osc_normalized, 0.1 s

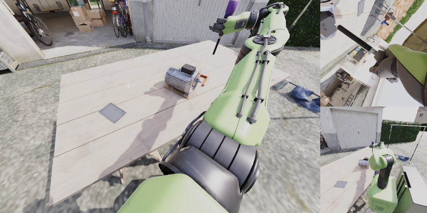R 343 -735 396, 96 -26 -10, 25 96 -13, 0, tips 22 60 120, 15 63 124, 6 39 72, -9 34 64. Base. Head -48 50. Camera 102 -59 547, 43 -48 -77, -74 -67 0

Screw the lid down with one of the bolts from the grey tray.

[0.032, 0.014, 0.001, -0.002, -0.001, 0.010, 1.00, 0.000, 0.000, 0.000, 0.000, 0.000, 0.000, 0.000, 0.000, 0.000, 0.000, 0.000, 0.000, 0.000, 0.000, 0.000, 0.000, 0.000]
